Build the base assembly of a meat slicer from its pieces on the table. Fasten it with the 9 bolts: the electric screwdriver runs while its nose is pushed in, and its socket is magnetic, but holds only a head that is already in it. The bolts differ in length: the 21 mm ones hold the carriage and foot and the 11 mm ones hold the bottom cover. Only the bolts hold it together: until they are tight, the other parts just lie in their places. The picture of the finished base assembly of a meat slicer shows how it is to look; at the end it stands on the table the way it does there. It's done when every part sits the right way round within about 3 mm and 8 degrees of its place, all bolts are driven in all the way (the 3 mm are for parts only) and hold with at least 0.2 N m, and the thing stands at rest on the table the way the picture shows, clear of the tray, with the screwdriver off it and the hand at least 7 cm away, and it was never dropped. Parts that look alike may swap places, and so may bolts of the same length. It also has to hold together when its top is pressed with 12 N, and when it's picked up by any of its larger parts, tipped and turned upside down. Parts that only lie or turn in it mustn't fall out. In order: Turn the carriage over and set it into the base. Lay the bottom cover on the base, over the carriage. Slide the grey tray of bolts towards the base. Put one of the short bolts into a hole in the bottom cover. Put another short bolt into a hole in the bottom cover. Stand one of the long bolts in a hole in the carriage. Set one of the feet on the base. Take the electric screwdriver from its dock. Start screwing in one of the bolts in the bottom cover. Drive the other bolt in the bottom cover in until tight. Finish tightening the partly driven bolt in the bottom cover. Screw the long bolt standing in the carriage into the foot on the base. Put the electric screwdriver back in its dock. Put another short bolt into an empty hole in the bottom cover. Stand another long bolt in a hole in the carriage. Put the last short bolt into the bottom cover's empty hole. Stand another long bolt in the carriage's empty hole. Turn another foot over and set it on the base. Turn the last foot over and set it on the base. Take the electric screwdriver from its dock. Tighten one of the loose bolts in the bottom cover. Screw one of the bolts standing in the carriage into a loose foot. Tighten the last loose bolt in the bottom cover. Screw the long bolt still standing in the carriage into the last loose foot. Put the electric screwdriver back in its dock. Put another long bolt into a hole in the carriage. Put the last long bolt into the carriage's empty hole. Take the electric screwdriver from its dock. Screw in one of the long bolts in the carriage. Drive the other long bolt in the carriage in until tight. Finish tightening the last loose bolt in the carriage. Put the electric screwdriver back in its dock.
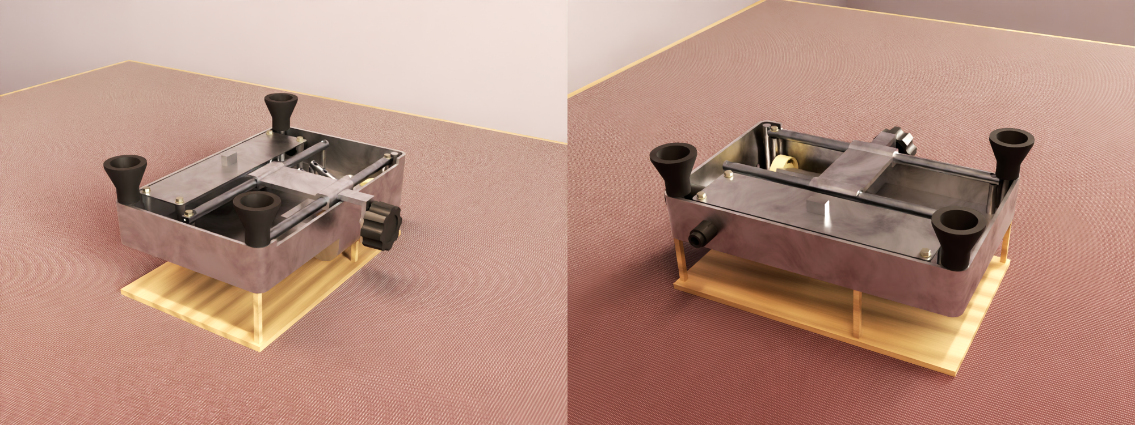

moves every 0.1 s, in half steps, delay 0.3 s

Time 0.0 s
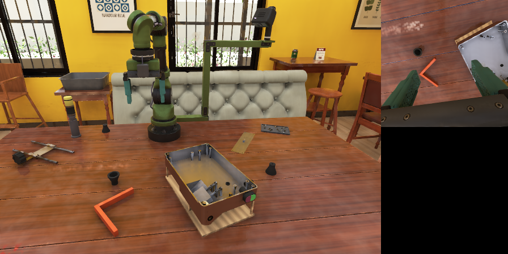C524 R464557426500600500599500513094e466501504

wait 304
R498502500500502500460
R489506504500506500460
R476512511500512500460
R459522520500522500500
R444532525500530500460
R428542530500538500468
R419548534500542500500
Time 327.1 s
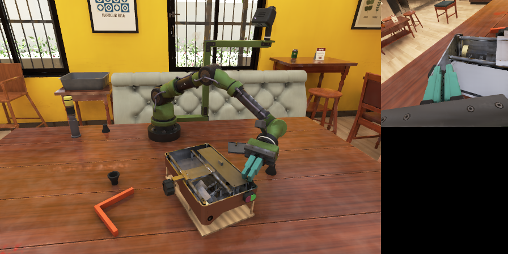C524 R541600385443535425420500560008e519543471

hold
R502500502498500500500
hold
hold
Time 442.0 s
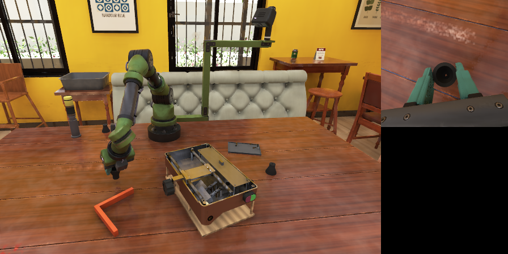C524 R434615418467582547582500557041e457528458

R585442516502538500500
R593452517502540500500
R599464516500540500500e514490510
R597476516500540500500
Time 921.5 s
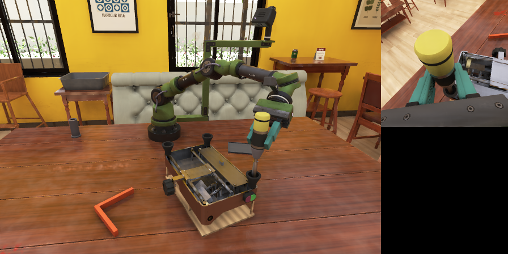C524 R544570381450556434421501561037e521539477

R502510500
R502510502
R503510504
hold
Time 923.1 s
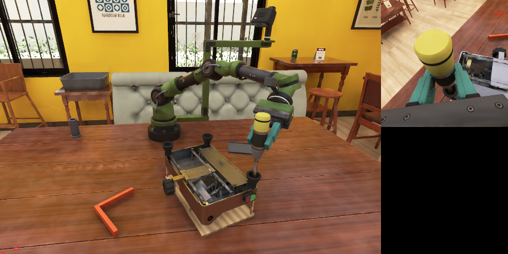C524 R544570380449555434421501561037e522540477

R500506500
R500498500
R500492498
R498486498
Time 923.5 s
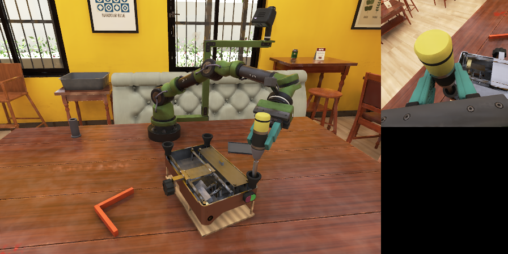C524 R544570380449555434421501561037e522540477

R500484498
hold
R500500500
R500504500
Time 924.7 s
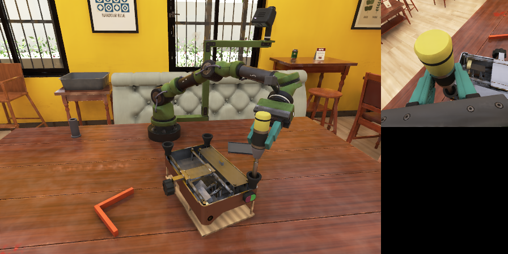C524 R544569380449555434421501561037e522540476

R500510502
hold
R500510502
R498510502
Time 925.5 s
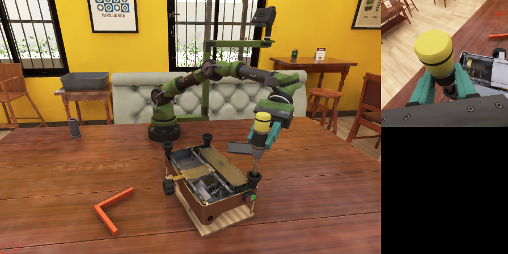C524 R544570380449555434421501561037e522540477

hold
R500512500
hold
R502512502
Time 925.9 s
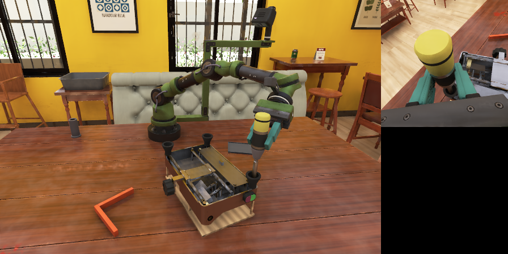C524 R544570380449555434421501561037e522540477

hold
R498512500
hold
hold
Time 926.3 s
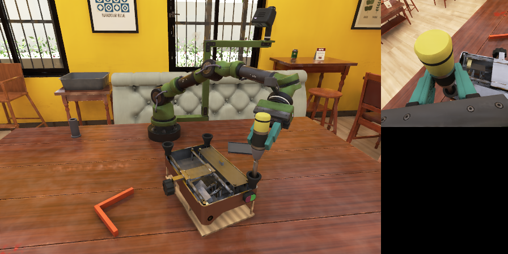C524 R544570380449555434421501561037e522540476

hold
hold
hold
hold
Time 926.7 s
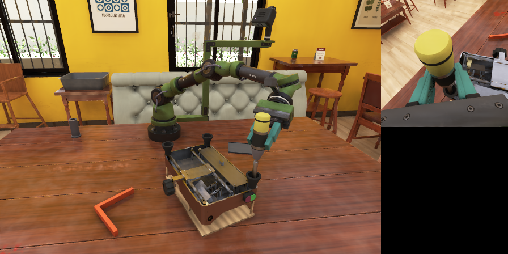C524 R544570380449555434421501561037e522540477

R500508500
R500502502
hold
R500506500
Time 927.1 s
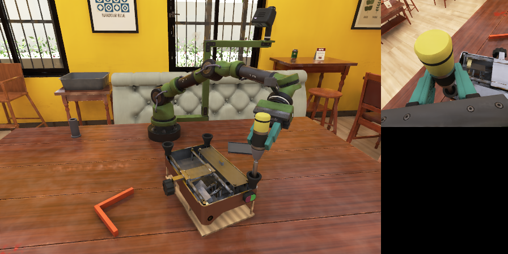C524 R544570380449555434421501561037e522540477

R500508502
hold
R498508502
R496510503
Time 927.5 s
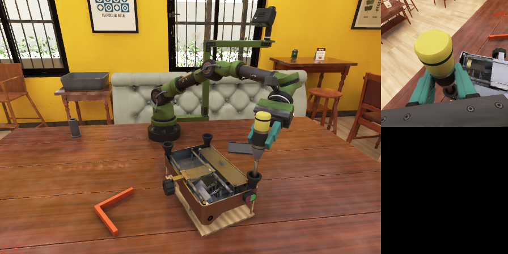C524 R544569380449555434421500561037e522540476

R496510501
R498508498
hold
R500510498
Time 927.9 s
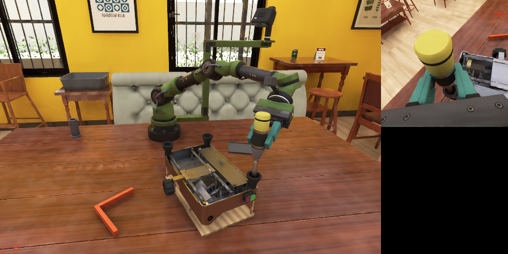C524 R544569381449555434421501561037e522539477

R502510498
R502510500
hold
R502512502
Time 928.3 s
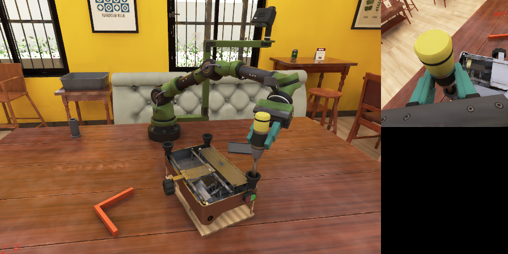C524 R544570380449555434421500561037e522540476

R501512504
hold
hold
R498510498
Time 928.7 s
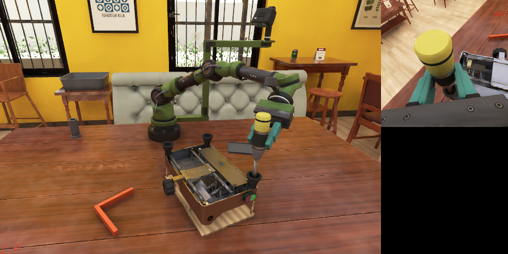C524 R545570380449555434421501561037e522540476

hold
hold
hold
hold
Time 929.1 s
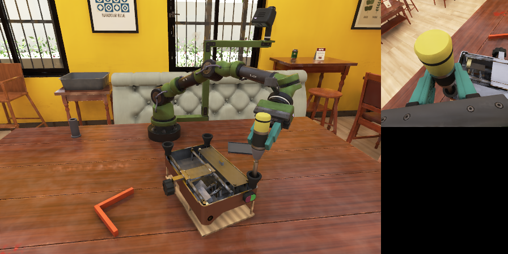C524 R544570380449555434421500561037e522540477

hold
hold
R500506500
R500502502
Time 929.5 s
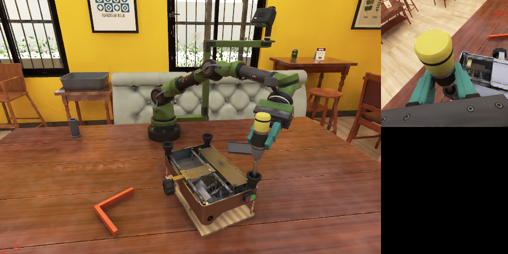C524 R544570380449555434421501561037e522540477

R498506502
R496506503
hold
R496506501
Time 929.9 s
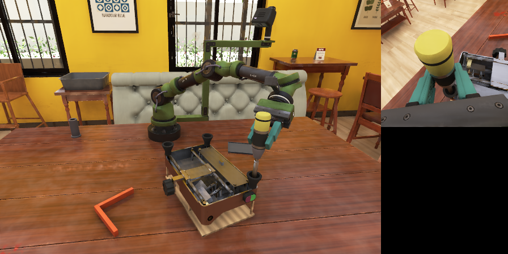C524 R545569380449555434421500561037e522540476

R497508496
hold
R500508498
R502508498
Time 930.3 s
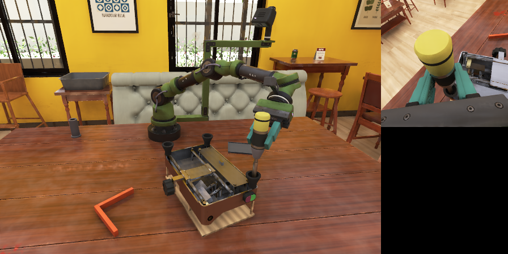C524 R544569381449555434421501561037e521539477

R502510500
R502510502
R503510504
R501510504
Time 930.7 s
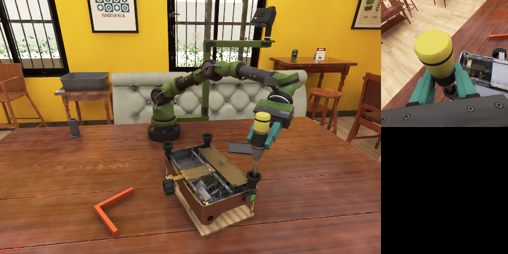C524 R544569380449555434421501561037e522540476

R497510505
hold
R496510501
R496512499
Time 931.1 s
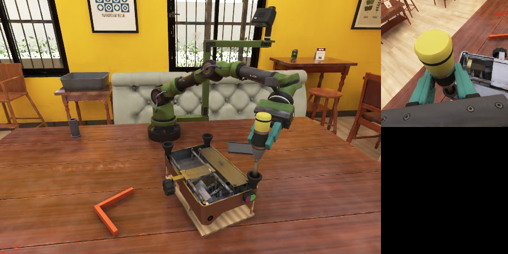C524 R545570380449555434421501561037e522540476

hold
R502510500
hold
hold
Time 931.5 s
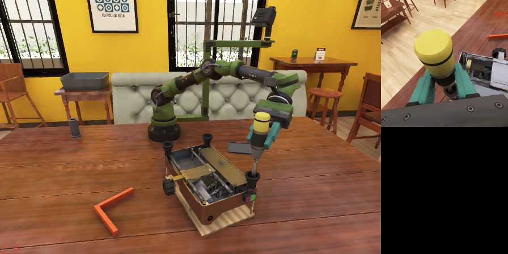C524 R544570380449555434421501561037e522539477

hold
hold
hold
R500508500
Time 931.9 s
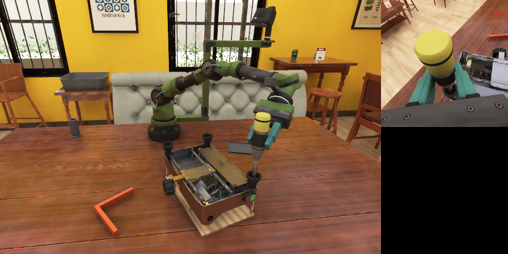C524 R544570380449555434421501561037e522540477

R500500500
R498494500
R498490498
R500488498
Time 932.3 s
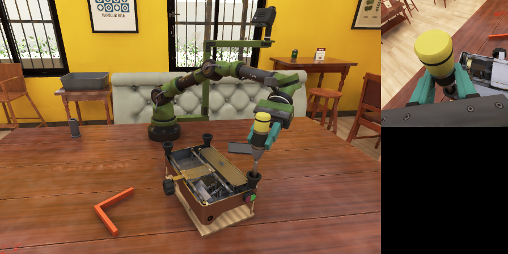C524 R544570380449555434421501561037e522540477

R500488500
hold
R502500500
R502504500
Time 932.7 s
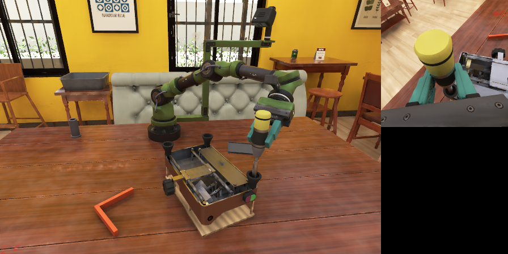C524 R544568380449556435421500561037e521540476

R500506500
R500506502
R500508502
R500508502
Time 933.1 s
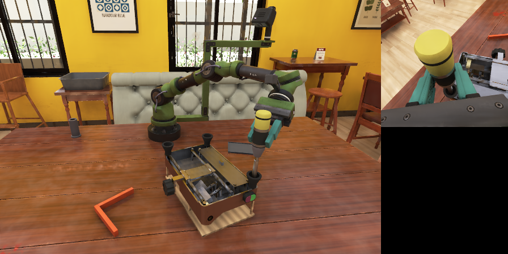C524 R544568380449556435421500562037e522541476

hold
R500508500
R500508500
hold
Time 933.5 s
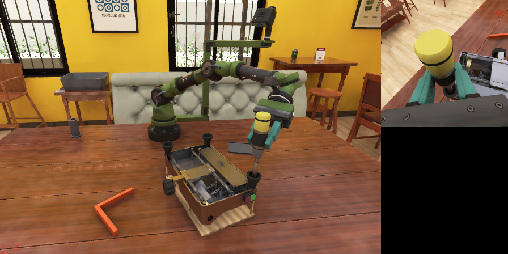C524 R544569380449555434421500561037e522540476

R500508502
hold
R498510502
hold
hold
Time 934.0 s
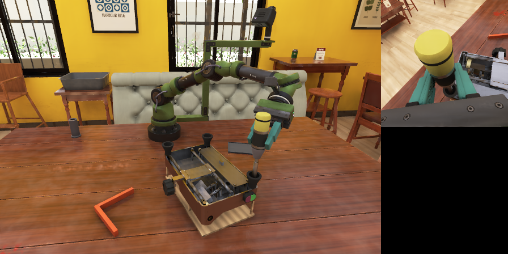C524 R545570381449555434421500561037e522540477

R498508500
R498512498
R500512498
hold
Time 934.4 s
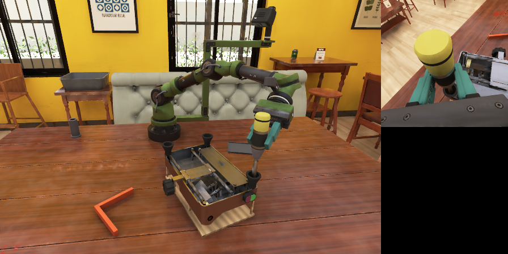C524 R544570381449555434421500561037e522539477

R502512500
hold
hold
hold
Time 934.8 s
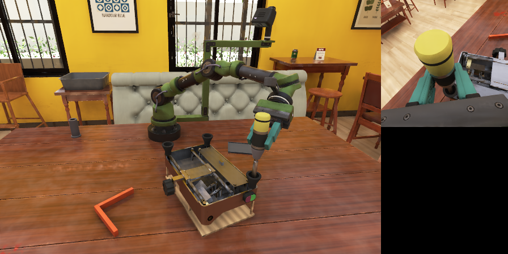C524 R544570380449555434421501561037e522540477

R498512502
hold
hold
hold
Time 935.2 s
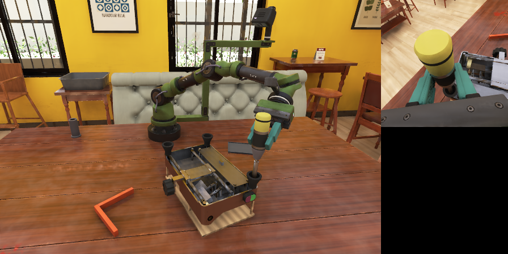C524 R545570380449555434421501561037e522540477

hold
hold
R500510500
R500504500
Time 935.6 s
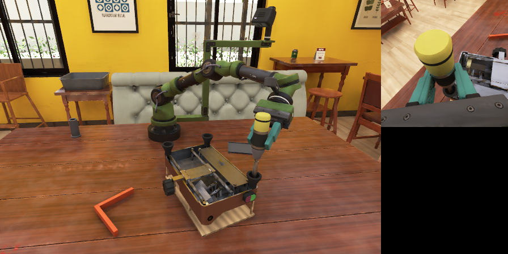C524 R544570381449555434421501561037e522540477

R500502502
R500506502
R500508502
R501510504
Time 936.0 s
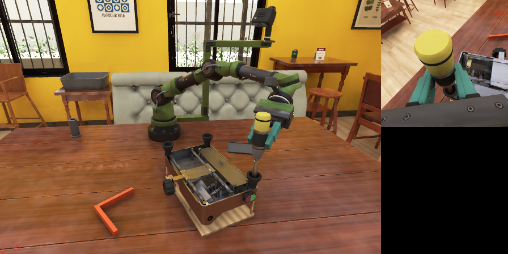C524 R545569380449555434421501561037e522540477

R499510504
R496510503
hold
R496508501
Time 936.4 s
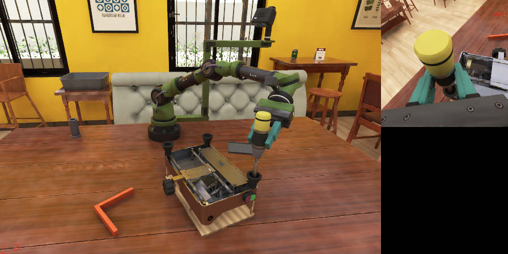C524 R545569381449555434421501561037e522540477

R498508498
hold
R500508498
R502508498
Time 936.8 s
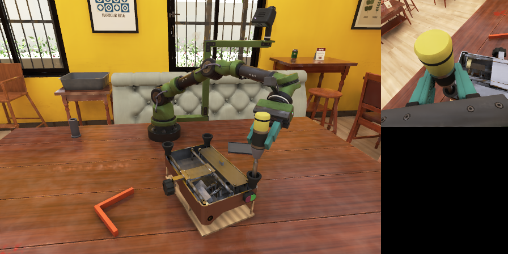C524 R544570381449555433421501561037e522539477

R502510500
R500512502
R501512504
R499510504
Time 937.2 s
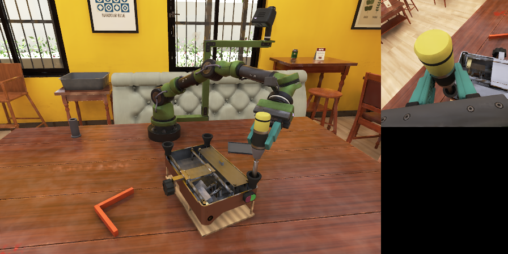C524 R545569380449555434421500561037e522540476

hold
hold
R498510500
hold
